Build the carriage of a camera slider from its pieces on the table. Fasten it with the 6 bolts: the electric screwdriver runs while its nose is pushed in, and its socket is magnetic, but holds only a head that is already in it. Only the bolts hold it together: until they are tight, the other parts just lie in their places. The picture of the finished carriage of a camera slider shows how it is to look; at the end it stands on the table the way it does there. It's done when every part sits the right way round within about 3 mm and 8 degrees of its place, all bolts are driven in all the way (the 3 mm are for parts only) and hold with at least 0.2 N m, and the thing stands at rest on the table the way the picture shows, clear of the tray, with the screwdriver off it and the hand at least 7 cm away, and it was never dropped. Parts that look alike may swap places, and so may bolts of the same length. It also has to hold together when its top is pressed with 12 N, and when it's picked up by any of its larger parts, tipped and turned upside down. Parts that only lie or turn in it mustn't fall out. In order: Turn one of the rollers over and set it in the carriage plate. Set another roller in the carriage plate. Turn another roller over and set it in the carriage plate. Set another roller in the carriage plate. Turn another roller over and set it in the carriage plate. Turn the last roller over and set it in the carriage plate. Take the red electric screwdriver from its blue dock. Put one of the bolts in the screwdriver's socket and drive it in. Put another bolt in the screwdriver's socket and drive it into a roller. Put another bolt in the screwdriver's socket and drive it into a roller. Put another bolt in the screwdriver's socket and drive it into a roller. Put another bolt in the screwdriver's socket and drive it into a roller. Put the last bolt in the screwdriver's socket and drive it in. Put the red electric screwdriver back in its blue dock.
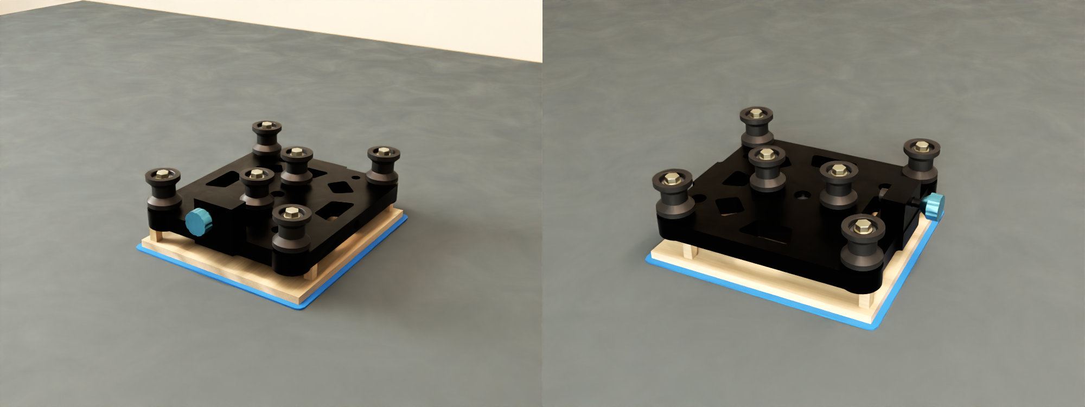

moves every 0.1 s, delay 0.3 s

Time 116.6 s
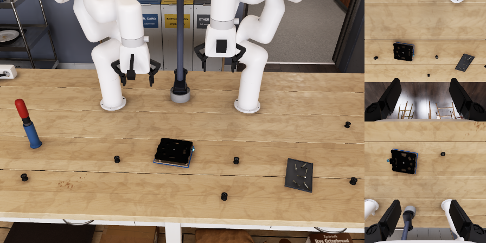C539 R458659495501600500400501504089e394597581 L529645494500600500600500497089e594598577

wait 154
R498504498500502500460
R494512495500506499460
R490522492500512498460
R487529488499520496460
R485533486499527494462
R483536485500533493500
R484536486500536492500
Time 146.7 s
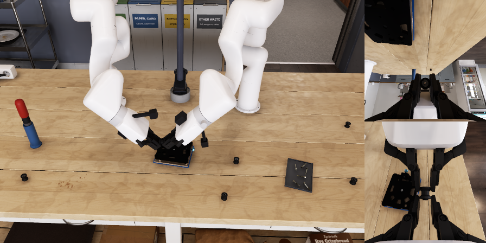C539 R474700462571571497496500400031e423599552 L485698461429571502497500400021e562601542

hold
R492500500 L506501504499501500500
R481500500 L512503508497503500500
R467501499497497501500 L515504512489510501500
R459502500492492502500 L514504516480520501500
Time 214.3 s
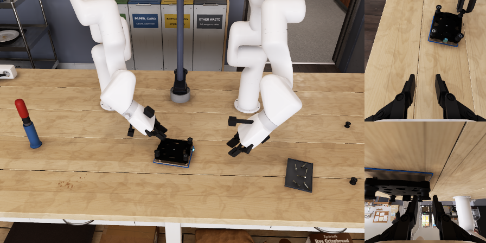C539 R477721498571570496505500600029e418596561 L549708461438578500497498600040e577598547

L552500491501497494500
L553501491501497494500
L552502491501497494500
L551502491500496495500
L553502491500496495500
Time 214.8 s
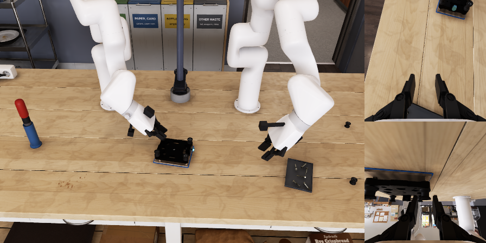C539 R477721498571570496505500600029e418596561 L578709456447585498492497600040e581599543

L552502491500497495500
L552502491501497495500
L553501491501497495500
L551501491500497495500
L553501491500497495500
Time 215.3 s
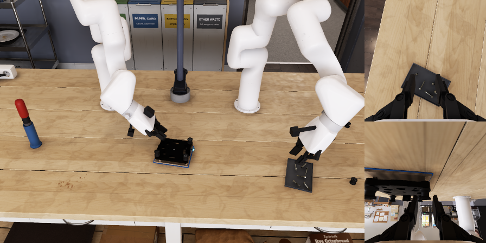C539 R477721498571571496505500600029e418596561 L607710451455589496485497599040e586603535

L552501492500498496500
L553503491500498496500e514517480
L552507492500498496500
L544512492500498497500
L539517494499498498500
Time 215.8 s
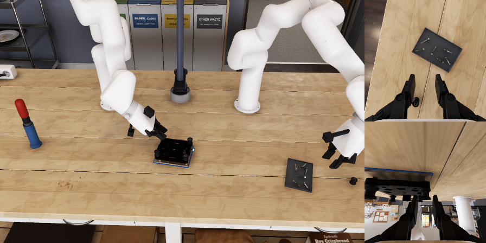C539 R477721498571571496505500600029e418596561 L635711447463593494480498598040e594611525

L525522496
L512524497500500499500
L503520498
L501515500
L501508501499499499500
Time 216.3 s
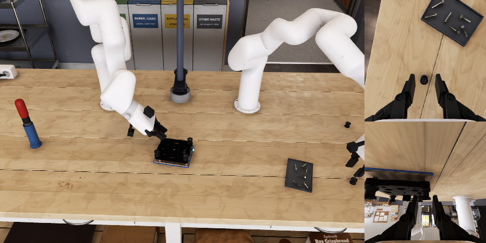C539 R477721498571570496505500600029e418596561 L652720444466594494478499598040e602621517

L499504500
hold
hold
hold
hold
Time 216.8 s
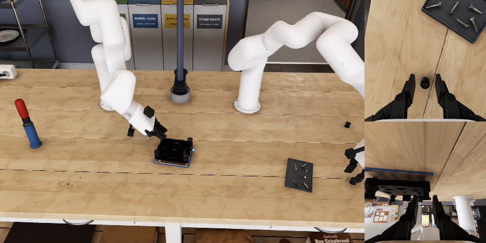C539 R477721498571570496505500600029e418596561 L653725444467594493478499597040e603622516

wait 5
L500500500500500503500
L502501500498500509500
L504503501497500513500
L504505502497500514500
L502505500497500515500
L504506502497500515500
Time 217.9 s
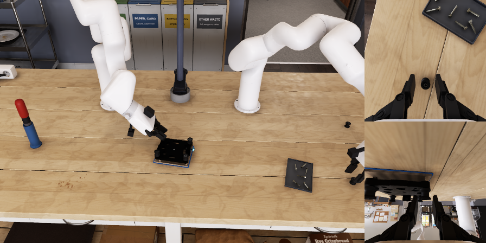C539 R477721498571570496505500600029e418596561 L654725444457590491478499597040e608625516

L503505501496500515500
L502506500496500514500
L503505501497500512500
hold
hold
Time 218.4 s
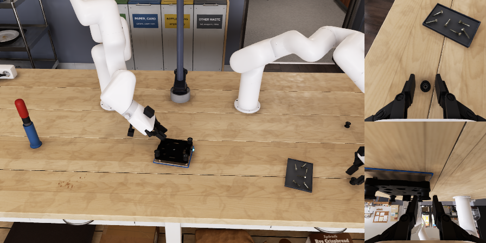C539 R477721498571570496505500600029e418596561 L655728444435575486478500598040e621638516

hold
L500501501501499500470
hold
hold
hold
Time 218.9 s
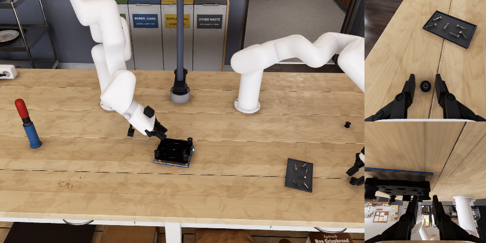C539 R477721498571570496505500600029e418596561 L655729444431571485478499598040e623641517

hold
hold
hold
hold
hold
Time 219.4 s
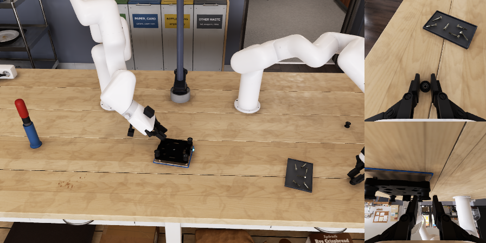C539 R477721498571570496505500600029e418596561 L655729444431571485478499597021e623641517

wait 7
R500498500 L500498500
R500491500 L500490500
R500482499501501500511 L499479500
R498475494507507500500 L492468500501499501500
R496473488514514499500 L481464502504497501500e482472504
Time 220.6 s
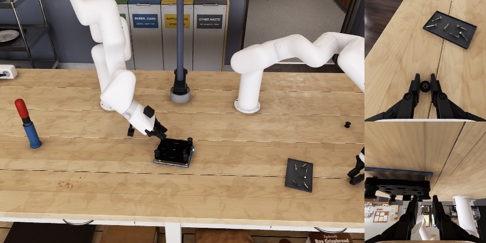C539 R477719498571570496505500600029e417596563 L655727445431571485478499597020e623640517

R495477483522522499500 L466469503508494502500
R495484483528527499500 L456477505511490502500
R494489483531530499500 L450488507515487503500
R494492483531531498500 L448490506516486503500
R494494484531531498500 L447495505518484503500
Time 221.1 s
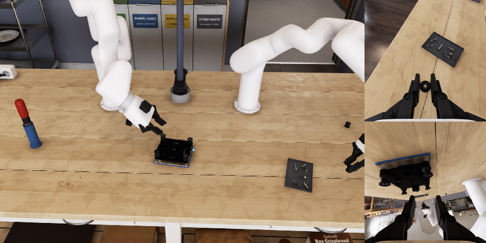C539 R475708492571571496535470589040e414595570 L642712446431571486468488594020e612624520

R494495485531530499500 L450496504519483503500
R495495485530530499500 L450496505521482503500
R495496486531531499500 L449496505522481504500
R496497487531531498500 L449496504522480503500
R496496485530531498500 L450496505523480503500
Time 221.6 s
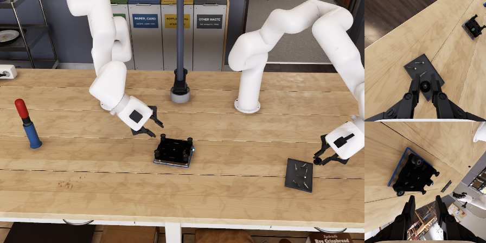C539 R472704483570571497569433527040e414595566 L614708449430571489444456570020e597610527

R495497486530530499500 L451496505523480503500
R495495485530530499500 L453497506524479503500
R495496484531531499500 L451497506524478502500
R496497484531530499500 L451497505524478502500
R496496483530530498500 L451497506524478502500
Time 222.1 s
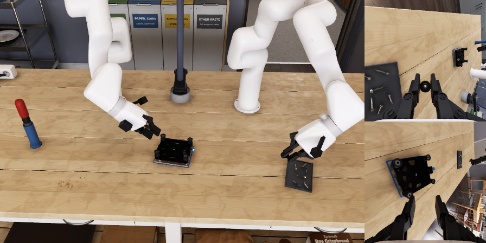C539 R469702476570571497560439448040e415596562 L587706452429570492430432520020e586604534

R496496483528529499500 L452497505524478502500
R498495481526527499500 L450497505525478501500
R501496482523523499500 L451497506525478501500
R504497484518518499500 L451495505524478501500
R508497488513512499500 L451496504523479501500
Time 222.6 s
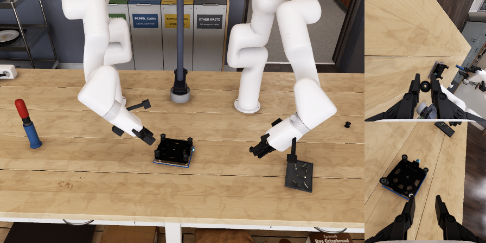C539 R468700467570571497516480403040e416597556 L560705455430571496436435459020e579600541

R511499494507506500500 L449496505522480501500
R510499498 L448496505521480500500
R506500500 L449496505520482500500
L448496506520483500500
L449496505518484500500
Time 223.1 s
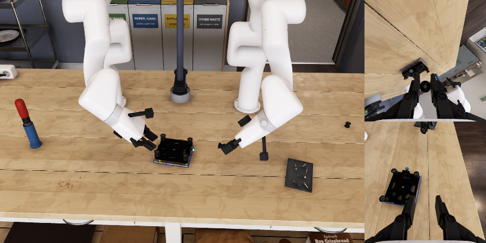C539 R472699462571571498496501400040e418599551 L533702457430571499463461416020e574599545

L450496505515485500500
R500500500 L453497505513488500500
L457498504510491500500
L467499502507493500500
L472499502505495500500
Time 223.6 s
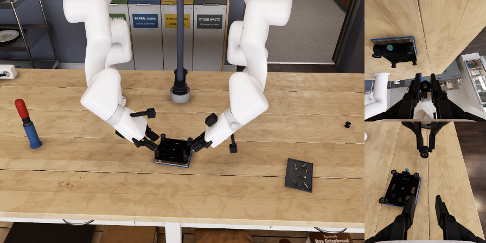C539 R472699462570571498496501400040e418599551 L507700460429571502487490401020e570599544

L480499502
L486499500
L493500500
hold
hold
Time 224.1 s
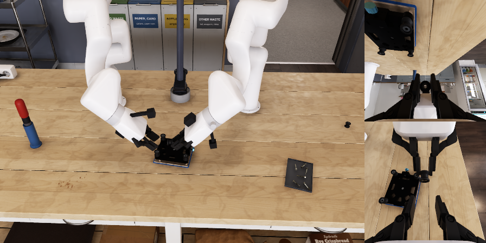C539 R472699462570571498496501400040e418599551 L491700461429571502496500400020e565600542

hold
hold
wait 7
R503500500
R506500500
R510500501
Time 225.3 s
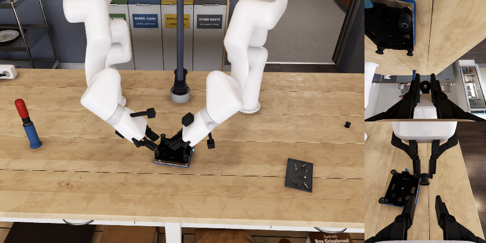C539 R472699462570571498496501400040e418599551 L490700461429571502496500400020e565601542

R512499500
R513499500
R510499500
R507500500
R506500500
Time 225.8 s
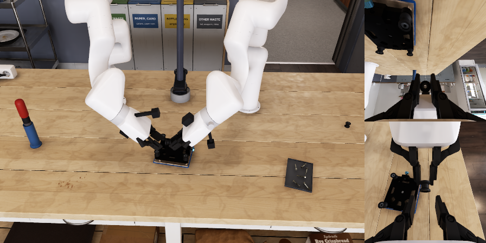C539 R477699462570571498497501400040e419599551 L490700461429571502496500400020e565601542

hold
hold
R500499500500501500470
hold
hold
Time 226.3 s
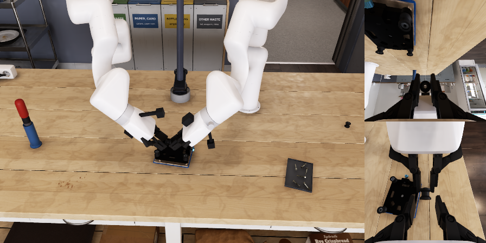C539 R480699462570571498496501400040e419599550 L490700461429571502496500400020e565601542

hold
hold
hold
hold
hold
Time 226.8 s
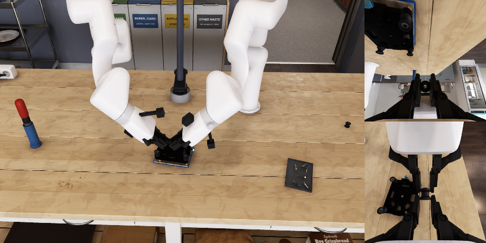C539 R480699462570571497495501400021e419599551 L490700461429571502496500400020e565601542

hold
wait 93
L500500500500500500519
hold
hold
hold
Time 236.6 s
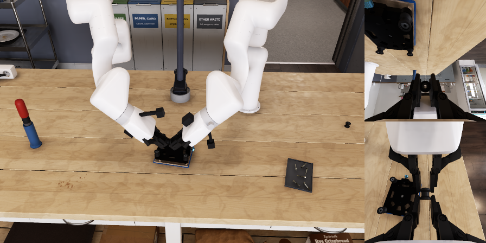C539 R480699462570571497495501400021e419599551 L490700461429571502496500400022e565601542

R500500500 L501500500
R497502505499498500500 L508500500
R494504510497497500500 L518500499
R495504513489489500500 L531501502502498499500
R500504513479479501500 L541501507504497499500
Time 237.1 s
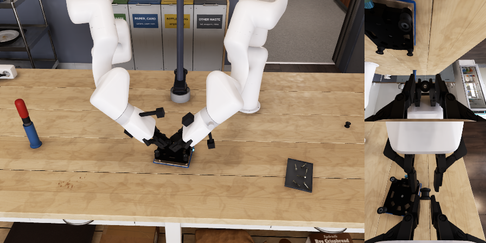C539 R480699462570571497496500400021e419599551 L491700461429571503496500400040e565601542

R503504513473473501500 L547501510506495498500
R502504511471471501500 L550502514509493497500
R502504510470469501500 L549502517510492497500
R503503509470470501500 L549502517511491496500
R503503509469470501500 L548502518512490496500
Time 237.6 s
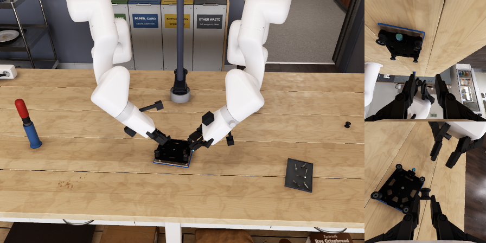C539 R479701469570571497534463413021e418598555 L513700466431573503504508400040e572597549

R502503509469469501500 L549503518513489495500
R502503509470469502500 L548504518513488495500
R502503509470470501500 L547504518514488494500
R503502508469470501500 L549504519515487494500
R502503508469469501500 L549503519515485494500
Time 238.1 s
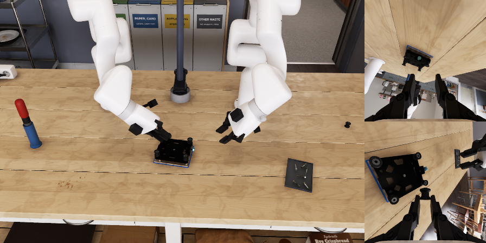C539 R480703474570571497569431477021e418597557 L539702475436577506525528407040e577595559

R502503508470469502500 L548504519515484493500
R502504508470470501500 L547503519515485492500
R503504508469469501500 L548503519515484492500
R502506509470470502500 L547503518514483492500
R503506508470470501500 L548503518514483492500
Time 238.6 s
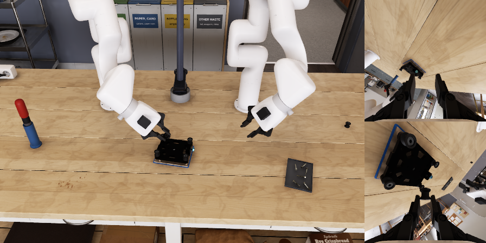C539 R481704478571571497560442555021e418597559 L566704485443582510553546429040e580595566

R502508509470470501500 L549502518515482491500
R502510509473473501500 L549502517514482491500
R503511508478478501500 L547503516513482491500
R502516507486486501500 L549503517513481491500
R501520505494495500500 L548503517513482491500
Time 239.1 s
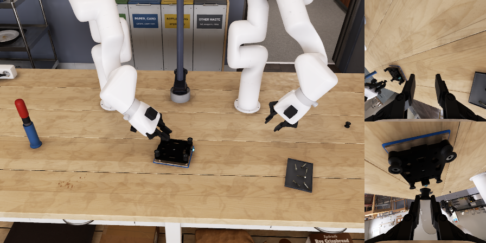C539 R483708482571570496517487598021e418597560 L591705495451586514578550464040e581595568

R500518502499499500500 L549504518512482490500
R500513500 L548504518511482490500
R500506499 L550503519511482490500
L549503519510483491500
R500500500 L549503518509483491500
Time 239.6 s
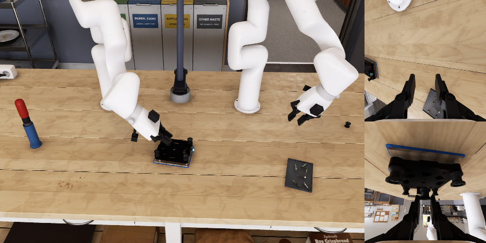C539 R483717485571571497504500600021e420598554 L617707505460590518592539505040e583595564

L550503518509483491500
L549502517508484491500
L549503518507485492500
L549503518506486492500
L547504518506487492500e514509477
